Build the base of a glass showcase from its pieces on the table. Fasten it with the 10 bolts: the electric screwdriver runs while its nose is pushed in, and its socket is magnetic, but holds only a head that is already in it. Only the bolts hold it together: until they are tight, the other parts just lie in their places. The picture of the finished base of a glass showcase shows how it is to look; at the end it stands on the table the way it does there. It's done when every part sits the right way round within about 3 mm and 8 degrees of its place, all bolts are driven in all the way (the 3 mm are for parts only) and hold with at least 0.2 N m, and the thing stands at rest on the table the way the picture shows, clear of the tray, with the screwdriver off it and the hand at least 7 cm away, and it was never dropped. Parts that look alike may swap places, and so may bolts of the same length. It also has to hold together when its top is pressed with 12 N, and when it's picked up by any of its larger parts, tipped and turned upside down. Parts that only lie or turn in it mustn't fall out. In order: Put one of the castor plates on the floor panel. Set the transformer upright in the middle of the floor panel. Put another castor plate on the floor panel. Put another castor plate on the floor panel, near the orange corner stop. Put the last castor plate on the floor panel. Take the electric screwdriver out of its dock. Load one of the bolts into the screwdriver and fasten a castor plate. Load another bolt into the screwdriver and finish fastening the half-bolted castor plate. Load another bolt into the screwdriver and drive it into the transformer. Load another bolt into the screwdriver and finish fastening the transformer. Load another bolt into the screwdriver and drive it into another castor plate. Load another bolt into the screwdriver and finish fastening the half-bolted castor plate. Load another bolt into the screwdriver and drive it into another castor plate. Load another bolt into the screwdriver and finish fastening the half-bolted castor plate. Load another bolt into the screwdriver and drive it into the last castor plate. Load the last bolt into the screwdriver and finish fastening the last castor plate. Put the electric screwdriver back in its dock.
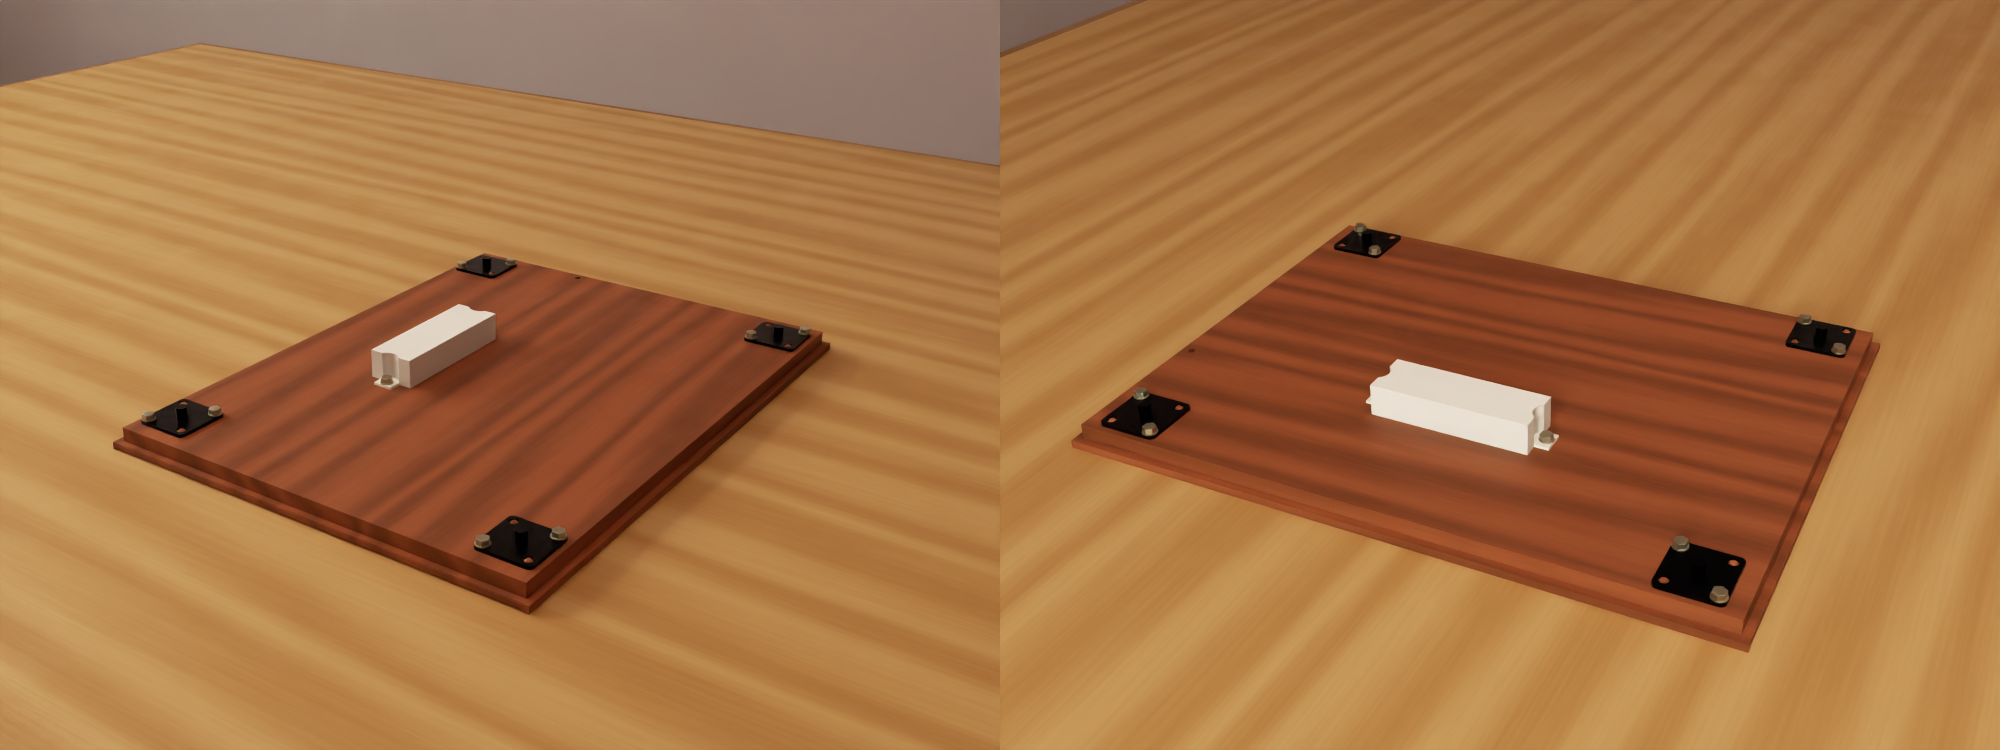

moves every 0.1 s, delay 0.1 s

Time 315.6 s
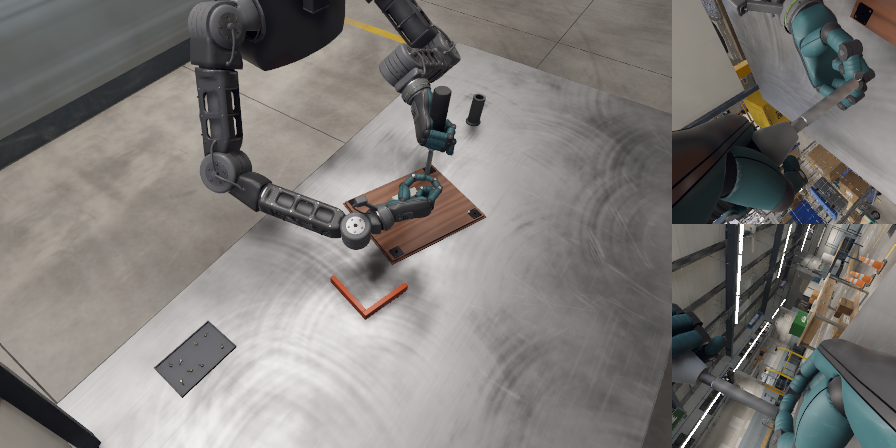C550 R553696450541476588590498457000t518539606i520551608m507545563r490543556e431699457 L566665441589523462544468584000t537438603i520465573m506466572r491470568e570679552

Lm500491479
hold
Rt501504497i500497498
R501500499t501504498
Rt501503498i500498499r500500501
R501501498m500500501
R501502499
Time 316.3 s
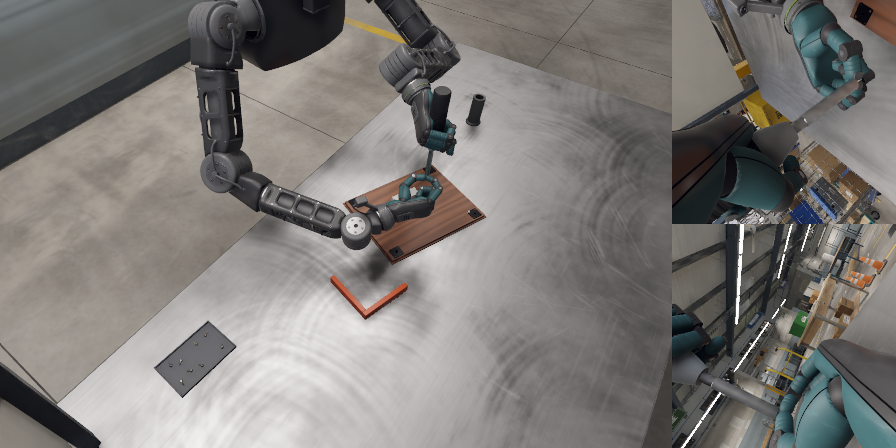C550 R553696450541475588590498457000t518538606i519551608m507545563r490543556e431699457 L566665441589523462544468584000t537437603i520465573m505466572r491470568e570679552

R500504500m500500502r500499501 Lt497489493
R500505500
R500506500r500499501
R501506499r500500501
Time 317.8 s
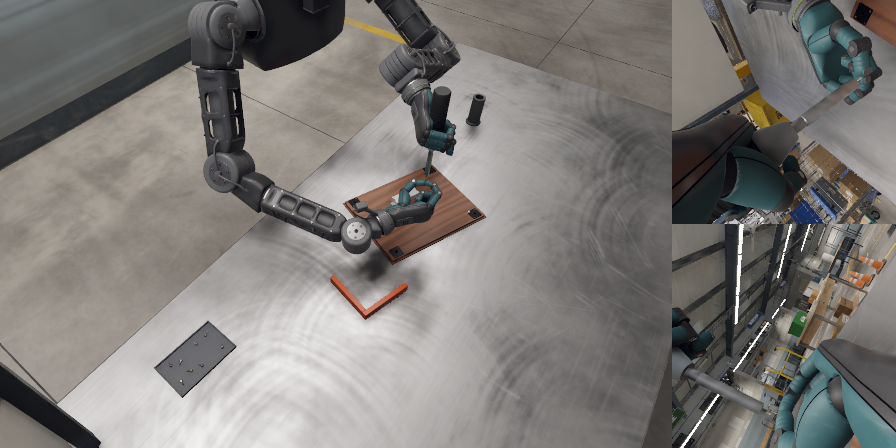C550 R553700449541476588590498457000t518540606i520551608m507545566r490542559e433700458 L565666441589523462544468584000t536437603i520465573m506466572r491470568e570679552

hold
hold
hold
Lm500491479
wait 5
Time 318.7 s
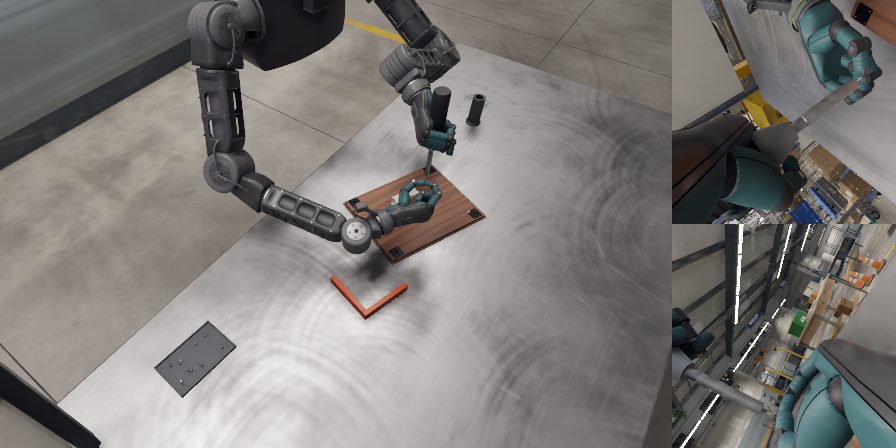C550 R553700449541476588590498457000t518540606i520551608m507545566r490542559e433700458 L565666441589523462544468584000t536437603i520465573m505466572r491470568e570679552

hold
hold
hold
hold
hold
Lr500489478
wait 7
R500500499
R499501497 Li502493479
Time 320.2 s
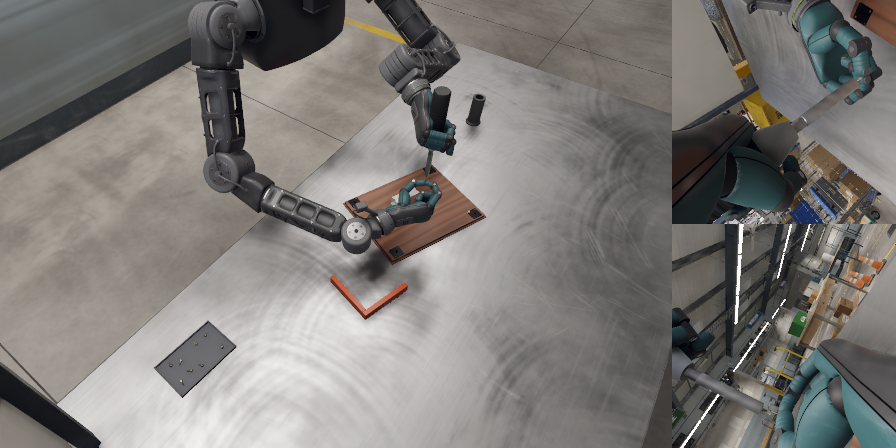C550 R553700449541476588590498457000t518540606i520551608m507545566r490542559e433700458 L565666441589523462544468584000t536437603i520465573m505466572r491470568e570679552

R498502494 L501499500m501491479
R496504488 L503500500
R492504483499500500500t500502499 L504501500
R486499479498500501500m500499501e491492489 L505502500r499489478
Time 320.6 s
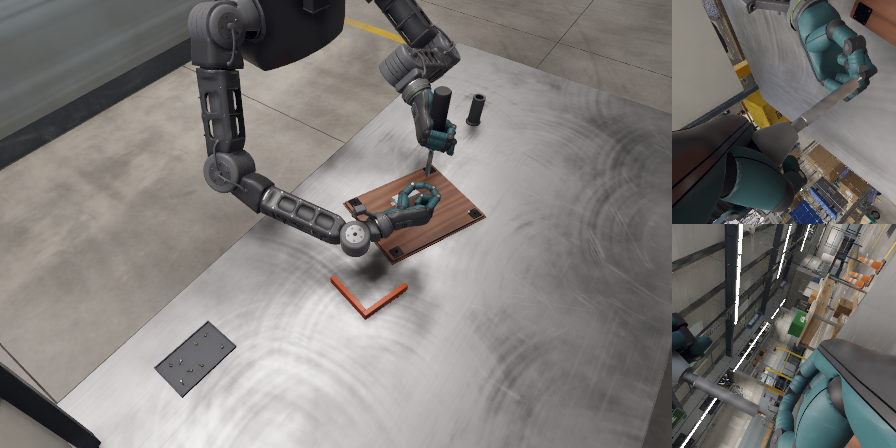C550 R552701447541475588590498457000t518540606i520551608m507545566r490542559e433700458 L566666441589523462544468584000t536437603i520465573m506466572r491470568e570679552

R480492476496501502500 L505503500
R473484474494501503500 L507504500500501501500
R468476475492501504500 L509506501
R465470476491502505500i500499499m500500502r500499502 L511506502501501501500m500491479
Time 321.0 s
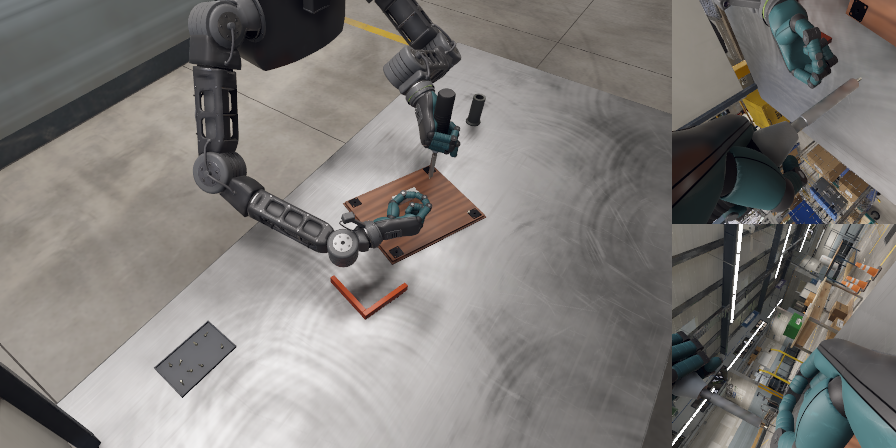C550 R544698437543482588590498456000t518540606i520551608m507544567r490542559e427696452 L568667441589523461545468584000t536437603i520465573m506466572r491470568e571679554

R463467477490502505500t500499500i500503500m499500505r500499505e457473480 L511506501
R461469475489503506500t500497500i499506500m499500507r500499505 L513508501
R460472473489503506500i499506500r500499505 L515511502
R460477473489503506500t500497500i499504500 L516512503500501501500
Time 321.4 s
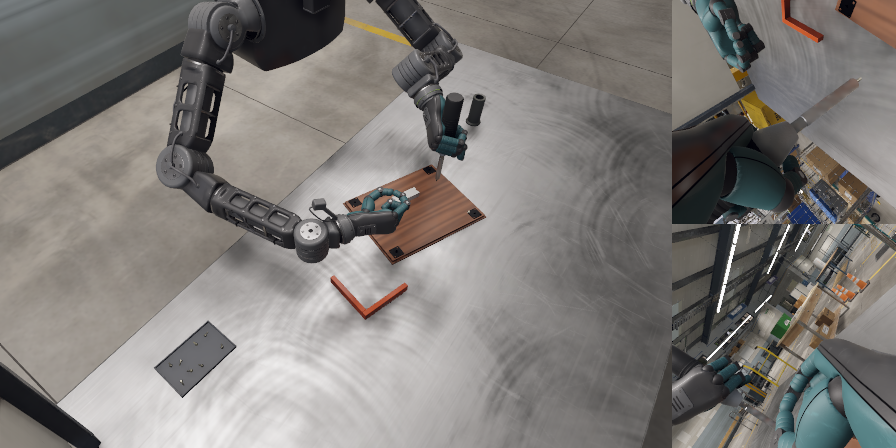C550 R529686427547498588588499453000t518539606i519554608m506543571r490541563e409685444 L573671442589524461545467583000t536437603i520465573m505466572r491470568e573680557

R460481473489504506500t500498500i500503500 L517512503i501493479
R460483473488504507500i500502500e466464494 L517513502501501501500
R459485473488505507500t500498500i500502500 L517513502
R459487472488505508500 L516513502501501501500
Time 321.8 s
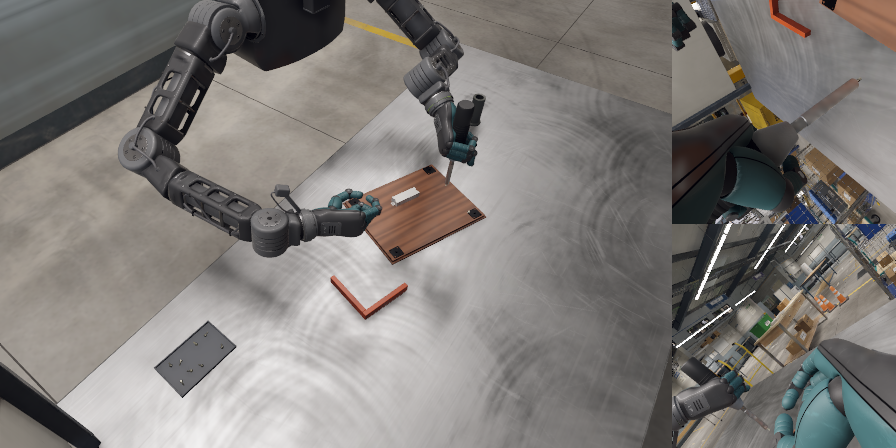C550 R512678415551518584585499448000t518536606i519558608m506544574r490540566e394671441 L580676443588524460546467582000t536437603i520465573m505466572r491470568e575681562

R460490473489506508500t500498500i500502500e474471504 L515513503
R459493471489506508500 L515514503500501501500
R457498470489506509500t500498500i499502500 L515514503
R458502470489507509500i499501500 L516514502
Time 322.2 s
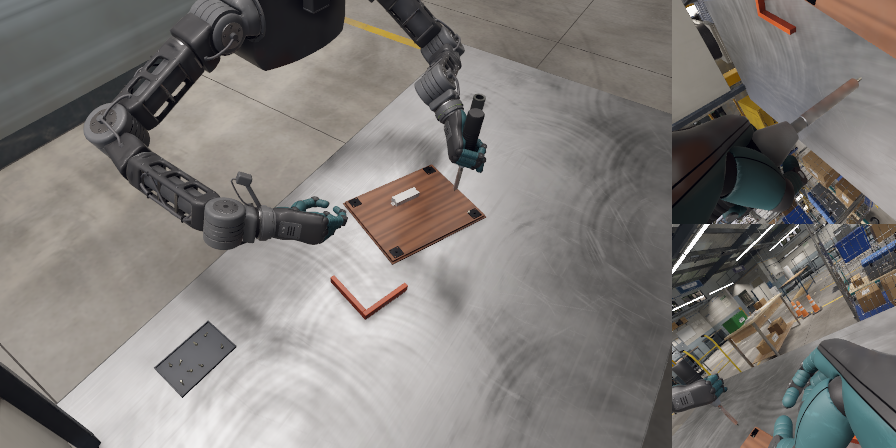C550 R495675403555537574580499441003t518534606i519560608m506544574r490540566e382657442 L587682444588524459548467582000t536437603i519465573m505466572r491470568e576681567

R460506471489508509500t500498501i499501500 L515513501501501501500
R460511472490508509500 L515514502
R460514472490508510500i500501500 L515513502
R459517474491508510500 L515513502500501501500
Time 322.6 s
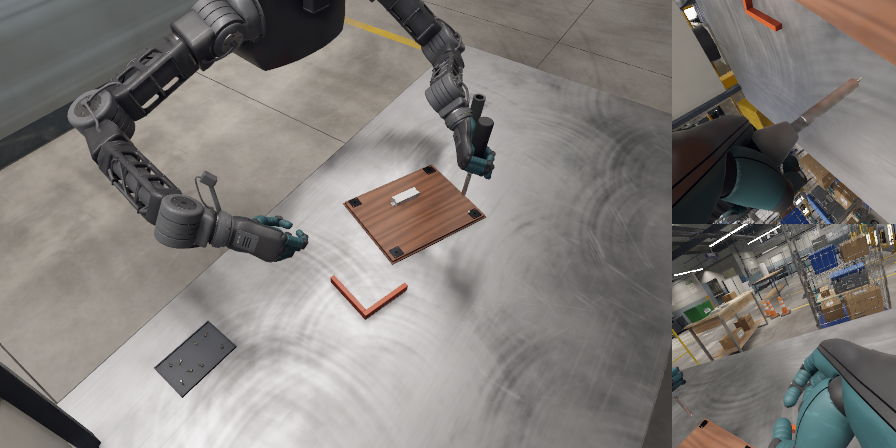C550 R477678390557556561573499432006t518532606i518562608m506544574r490540566e376654447 L593688445587525458548467581000t536437603i519465573m505466572r491470568e577682571

R459519475491508510500 L515512502
R462524476492509510500e492502511 L515512503501501501500
R465526476492509510500 L514511502
R467527476492509510500 L512511501
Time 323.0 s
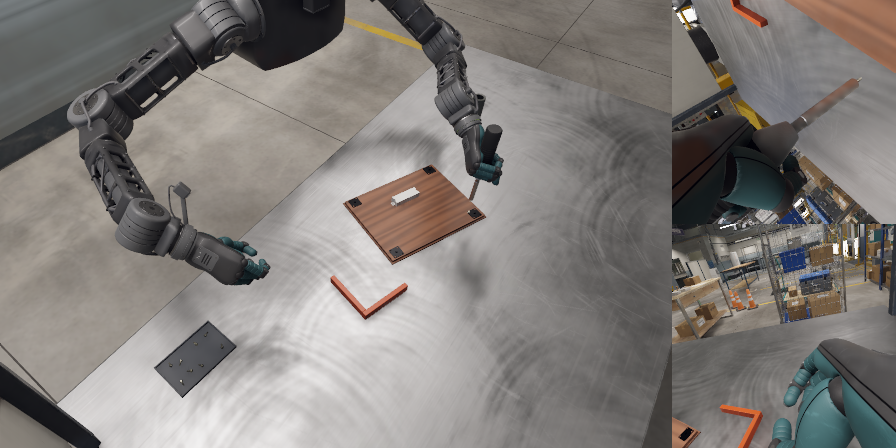C550 R460687379554571546564500423006t518532607i518562608m506544574r490540566e372657452 L599694446587525457549467580000t536437603i519465573m505466572r491470568e578682574

R467528476493509510500 L511512502
R467531479494509510500e495500505 L510512502500501500500
R468533481494509510500 L508512500
R469534481494509510500 L506511500
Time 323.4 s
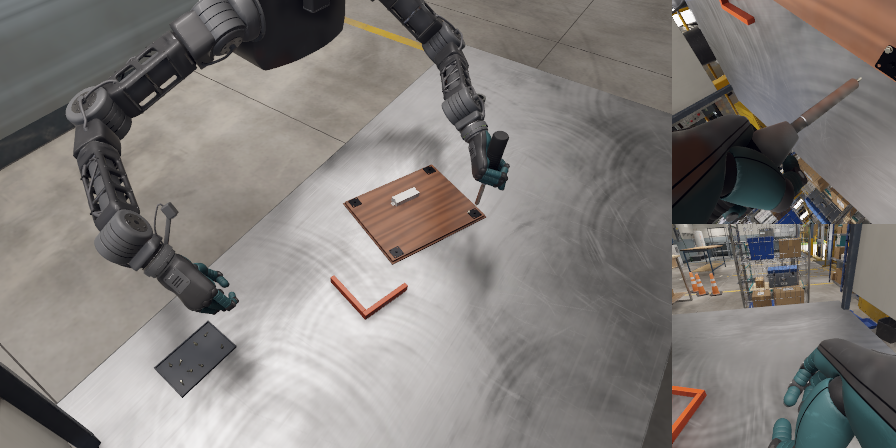C550 R445699368548582531554500416006t518532607i518562608m506544574r490540566e370657454 L604699446586525456550467580000t536437603i519465573m505466572r491470568e578682575

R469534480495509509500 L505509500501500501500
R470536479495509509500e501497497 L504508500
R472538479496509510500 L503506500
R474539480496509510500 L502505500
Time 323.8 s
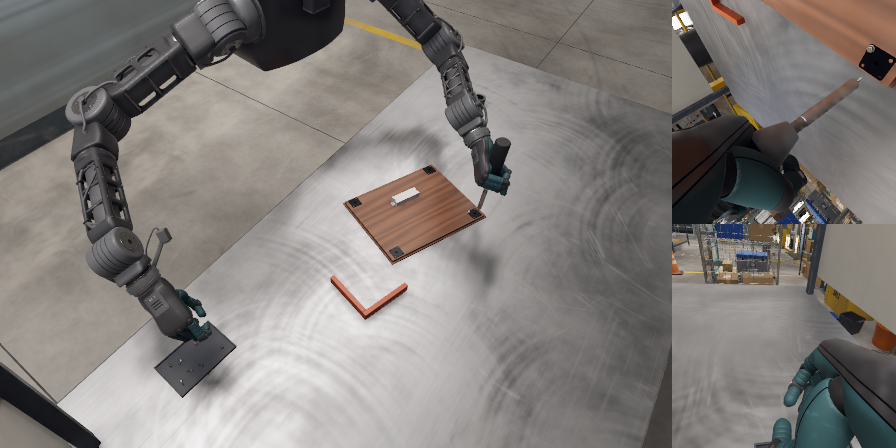C550 R432714359540590519542500409006t518532607i518562608m506544574r490540566e370657455 L607704446586525456550467580000t536437603i519465573m505466572r491470568e578683576

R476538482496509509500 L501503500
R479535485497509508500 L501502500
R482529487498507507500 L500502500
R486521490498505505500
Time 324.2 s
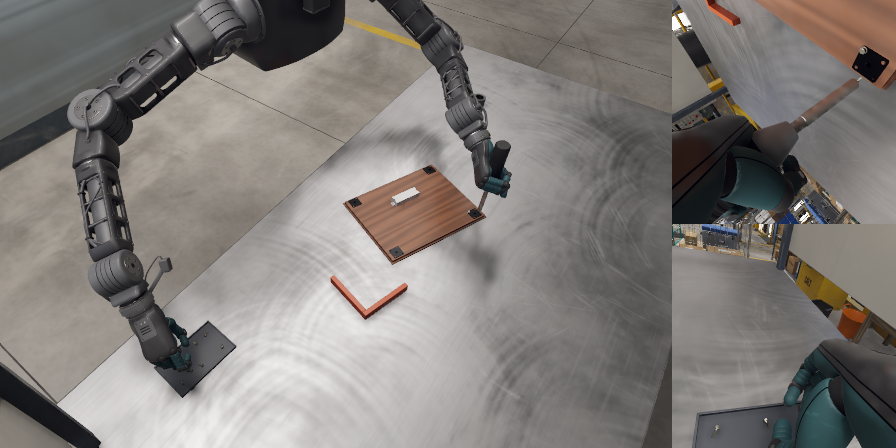C550 R421731352530595510530501405006t518532607i518562608m506544574r490540566e373657451 L607706447586525456550467580000t536437603i519465573m505466572r491470568e577684576

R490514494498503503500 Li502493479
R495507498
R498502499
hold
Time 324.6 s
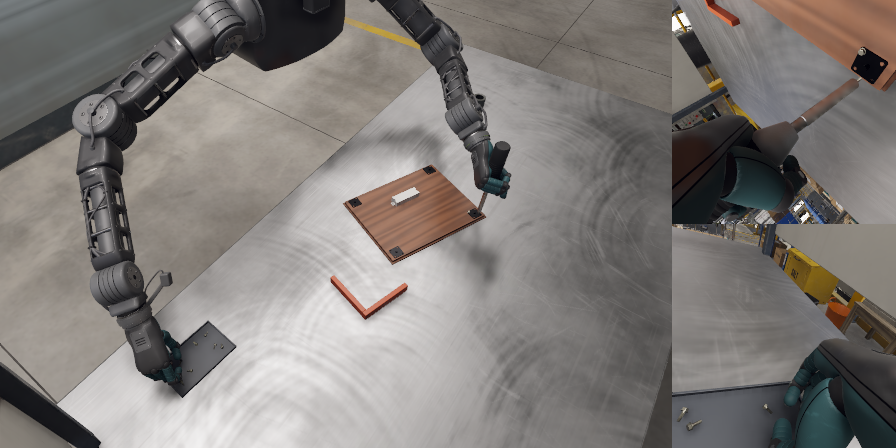C550 R416737349526596507525500403006t518532607i518562608m506544574r490540566e375659450 L607706447586525456550467580000t536437603i520465573m505466572r491470568e577684576

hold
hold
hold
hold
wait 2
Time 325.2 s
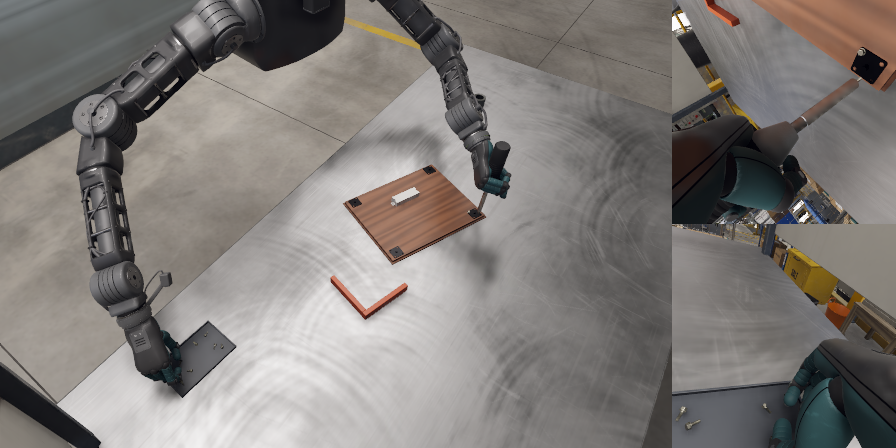C550 R416737349526596507525500403006t518532607i518562608m506544574r490540566e375659449 L607706447586525456550467580000t536437603i520465573m505466572r491470568e577684576

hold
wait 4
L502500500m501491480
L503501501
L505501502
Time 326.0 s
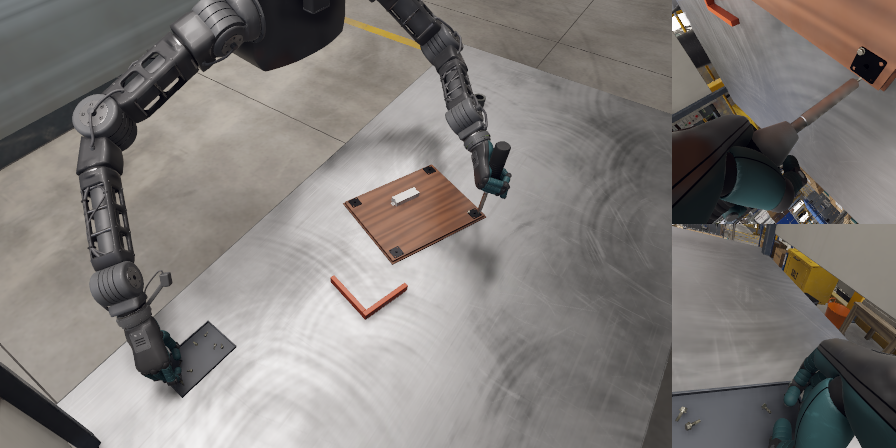C550 R416737349526596507525500403006t518532607i518562608m506544574r490540566e375659449 L607706447586525456550467580000t536437603i520465573m506466572r491470568e577684576

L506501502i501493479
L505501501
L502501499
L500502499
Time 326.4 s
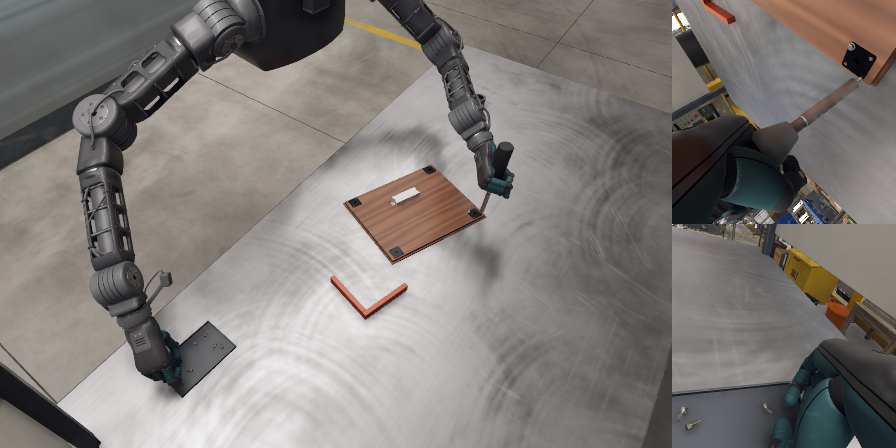C550 R416737349526596507525500403006t518532607i518562608m506544574r490540566e375659449 L609707447586525456550467580000t536437603i519465573m506466572r491470568e578683576

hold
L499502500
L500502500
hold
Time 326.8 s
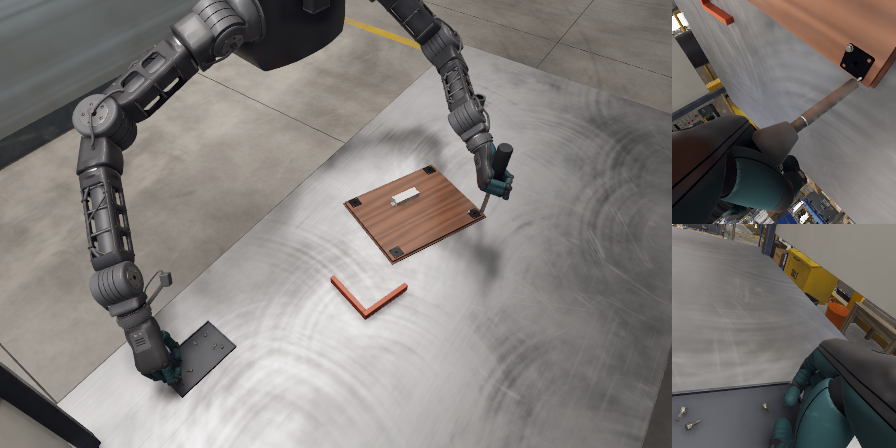C550 R416737349526596507525500403006t518532607i518562608m506544574r490540566e375659449 L609708447586525456550467580000t536437603i519465573m506466572r491470568e577684576

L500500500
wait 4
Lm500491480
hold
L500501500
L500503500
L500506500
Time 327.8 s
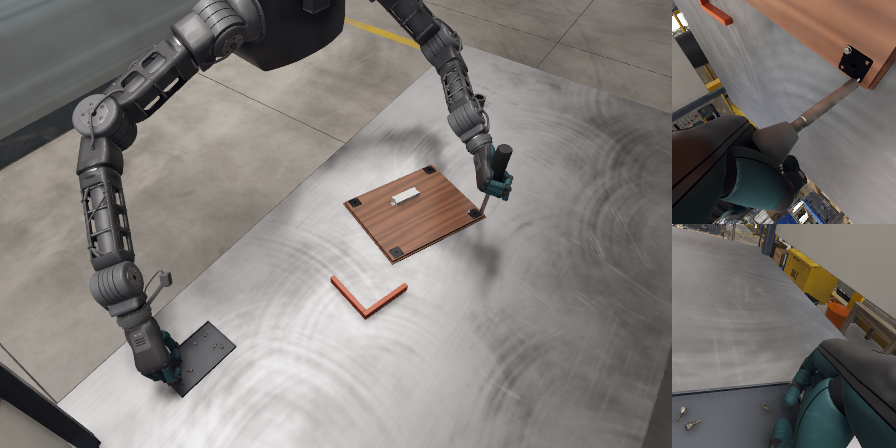C550 R416737349526596507525500403006t518532607i518562608m506544574r490540566e375659449 L609709447586525456550467580000t536437603i519465573m505466572r491470568e577684576

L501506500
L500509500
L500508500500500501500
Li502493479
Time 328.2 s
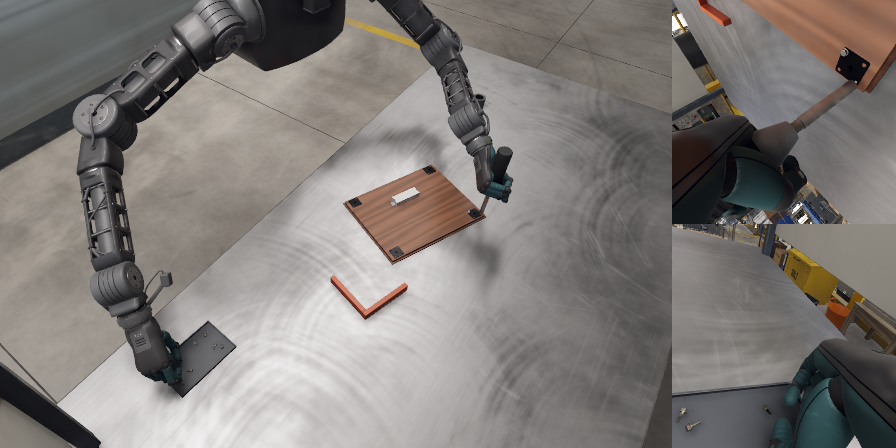C550 R416737348526596507525500403006t518532607i518562608m506544574r490540566e375659449 L609711447586526456551467580000t536437603i519465573m505466572r491470568e577684576

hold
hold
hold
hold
